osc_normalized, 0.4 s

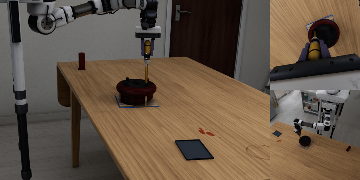R 676 -268 1009, 1 0 -100, -96 29 -1, 29. Base. Camera 74 -1849 1347, 31 90 -29, 95 -32 3

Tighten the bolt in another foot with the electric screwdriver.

[0.016, 0.069, -0.003, -0.138, 0.044, 0.381, 0.70, 0.000, 0.000, 0.000]
